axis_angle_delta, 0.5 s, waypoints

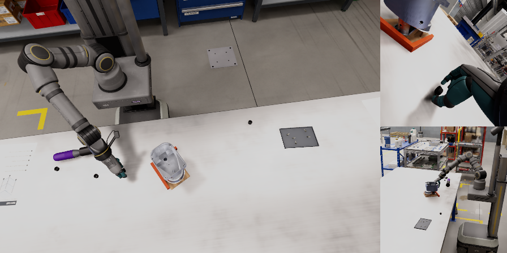R 537 63 14, -3 6 -100, 92 39 0, 20, tips 12 17 104, 13 62 105, 5 37 62. Base. Camera 808 352 870, -46 2 -89, 11 99 -4

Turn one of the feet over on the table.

position: -0.1 0.3 -0.2; rotation: -0.92 -0.39 0.00 36.5; gripper: 2.0; thumb: 0.0 0.0 0.0; index: 0.0 0.0 0.0; middle: 0.0 0.0 0.0
